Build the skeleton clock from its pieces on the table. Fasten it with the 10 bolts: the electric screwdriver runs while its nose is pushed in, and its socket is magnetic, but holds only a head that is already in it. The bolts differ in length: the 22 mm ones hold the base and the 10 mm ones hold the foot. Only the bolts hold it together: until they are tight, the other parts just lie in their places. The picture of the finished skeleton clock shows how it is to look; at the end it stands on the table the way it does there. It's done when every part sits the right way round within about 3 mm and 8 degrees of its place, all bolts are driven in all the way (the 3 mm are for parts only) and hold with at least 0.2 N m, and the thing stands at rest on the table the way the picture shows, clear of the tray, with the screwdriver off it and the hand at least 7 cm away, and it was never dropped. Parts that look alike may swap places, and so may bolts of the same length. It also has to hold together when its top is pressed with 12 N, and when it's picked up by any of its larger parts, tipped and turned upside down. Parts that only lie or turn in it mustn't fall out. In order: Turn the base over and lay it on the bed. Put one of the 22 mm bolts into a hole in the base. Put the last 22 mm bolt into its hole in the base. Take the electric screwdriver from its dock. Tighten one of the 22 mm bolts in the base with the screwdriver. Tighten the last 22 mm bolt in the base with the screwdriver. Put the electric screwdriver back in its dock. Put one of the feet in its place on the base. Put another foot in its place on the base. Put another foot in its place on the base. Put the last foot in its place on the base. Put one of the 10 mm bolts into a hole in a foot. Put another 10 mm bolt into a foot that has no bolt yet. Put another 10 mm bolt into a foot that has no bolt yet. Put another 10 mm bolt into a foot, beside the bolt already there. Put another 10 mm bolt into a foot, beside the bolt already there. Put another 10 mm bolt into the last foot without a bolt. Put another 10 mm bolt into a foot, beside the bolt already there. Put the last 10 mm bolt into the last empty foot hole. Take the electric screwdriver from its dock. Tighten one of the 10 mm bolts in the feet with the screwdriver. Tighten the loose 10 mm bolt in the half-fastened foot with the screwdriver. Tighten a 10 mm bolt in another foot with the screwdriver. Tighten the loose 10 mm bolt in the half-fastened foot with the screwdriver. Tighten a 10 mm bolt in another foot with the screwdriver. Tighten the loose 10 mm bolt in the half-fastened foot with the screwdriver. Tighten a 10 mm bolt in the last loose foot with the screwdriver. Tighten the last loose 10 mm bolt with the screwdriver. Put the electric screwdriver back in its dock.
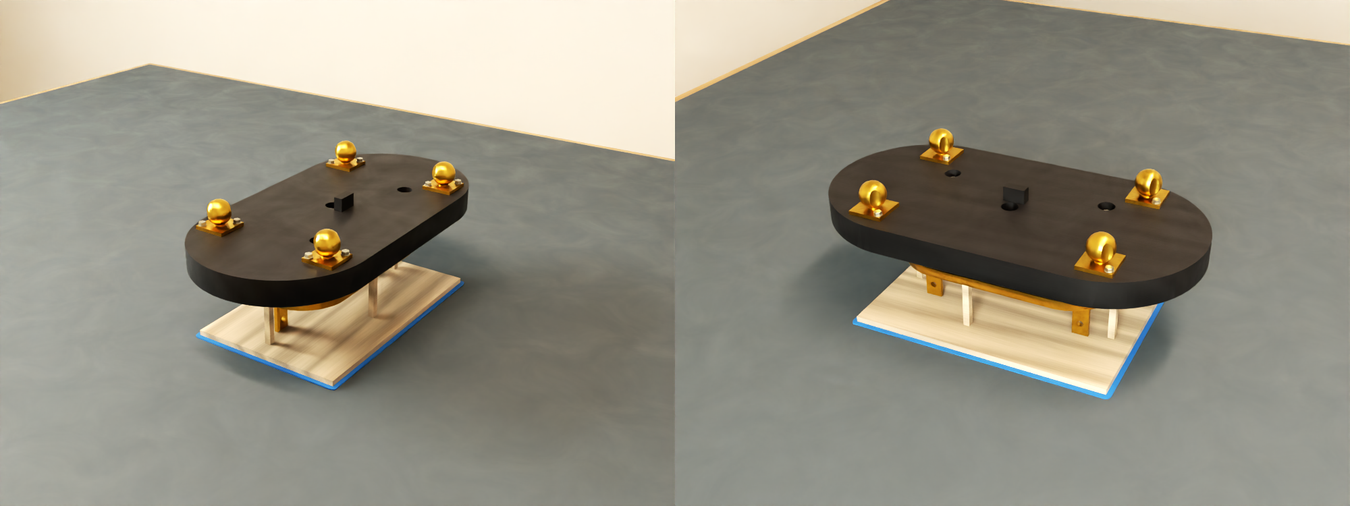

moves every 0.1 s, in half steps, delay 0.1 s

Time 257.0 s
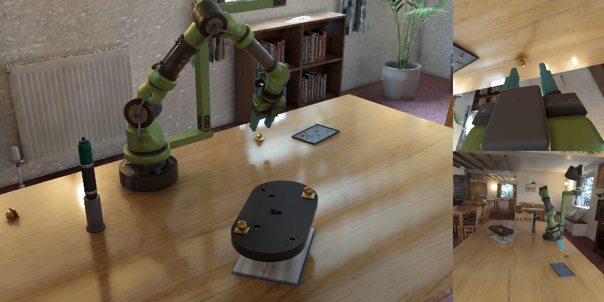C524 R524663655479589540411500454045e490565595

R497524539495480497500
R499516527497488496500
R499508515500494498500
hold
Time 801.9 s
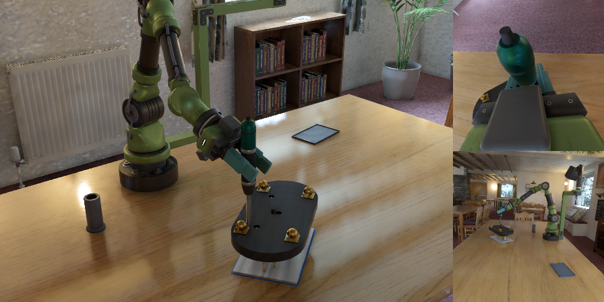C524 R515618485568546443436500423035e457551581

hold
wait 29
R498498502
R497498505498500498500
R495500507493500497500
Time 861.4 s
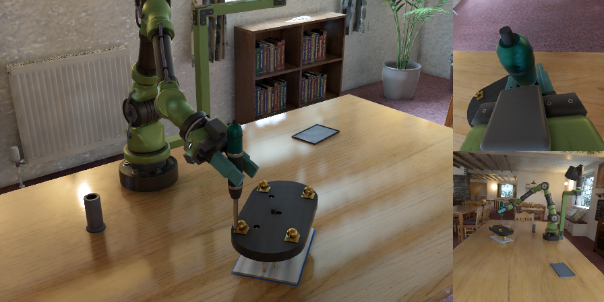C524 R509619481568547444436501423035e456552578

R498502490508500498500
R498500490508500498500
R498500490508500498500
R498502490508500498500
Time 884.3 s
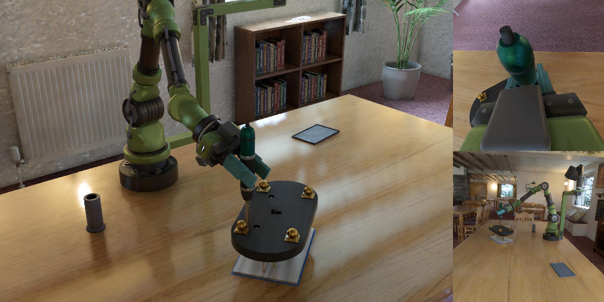C524 R515622485569546443436500423035e458552579

hold
hold
hold
hold
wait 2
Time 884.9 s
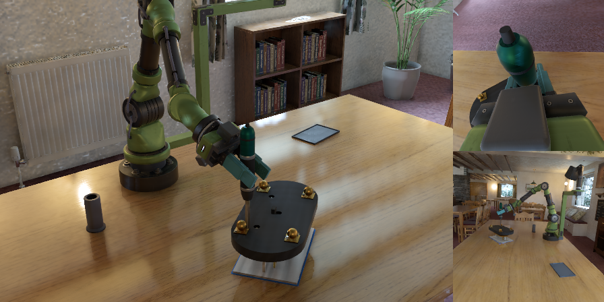C524 R515622485569546443436500423035e458552579

hold
hold
hold
hold
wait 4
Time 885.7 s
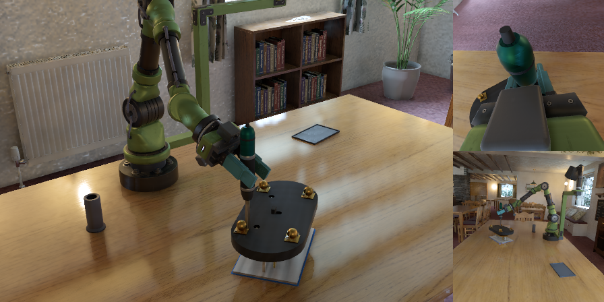C524 R515622485569546443436500423035e458552579

hold
hold
hold
hold
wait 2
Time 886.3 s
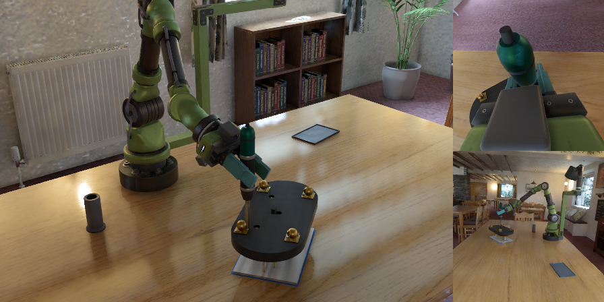C524 R515622485569546443436500423035e458552579

hold
hold
hold
hold
hold
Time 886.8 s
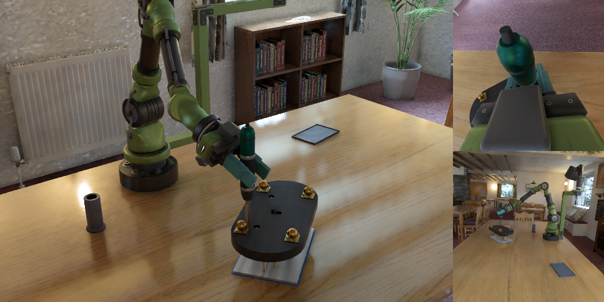C524 R515622485569546443436500423035e458552579

hold
hold
hold
hold
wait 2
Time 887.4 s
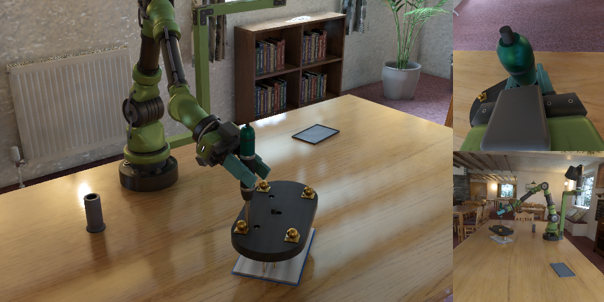C524 R515622485569546443436500423035e458552579

hold
hold
hold
hold
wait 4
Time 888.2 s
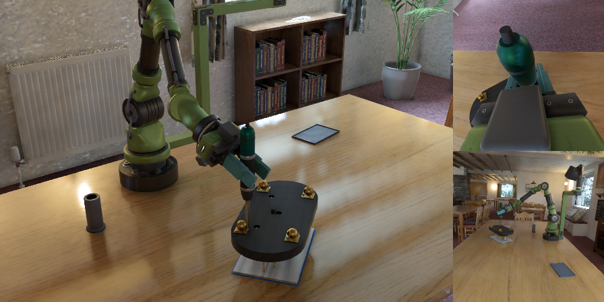C524 R515622485569546443436500423035e458552579

hold
hold
hold
hold
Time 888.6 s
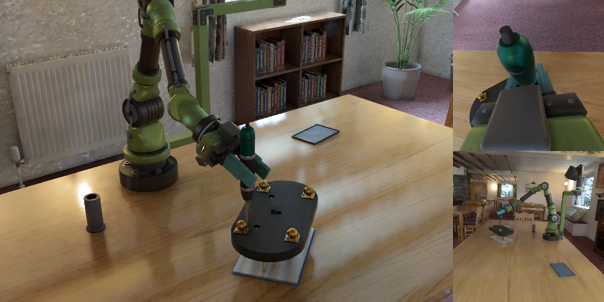C524 R515622485569546443436500423035e458552579

hold
hold
hold
hold
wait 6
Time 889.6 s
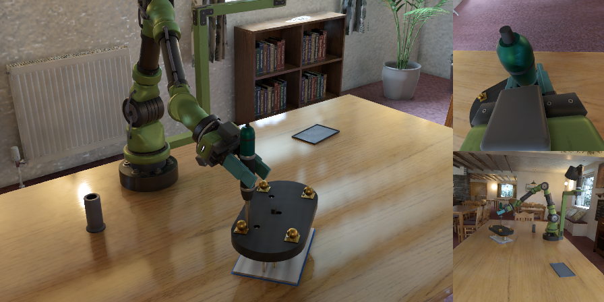C524 R515622485569546443436500423035e458552579

hold
hold
hold
hold
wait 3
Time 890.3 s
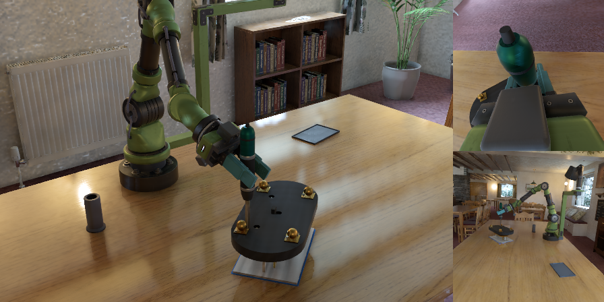C524 R515622485569546443436500423035e458552579

hold
hold
hold
hold
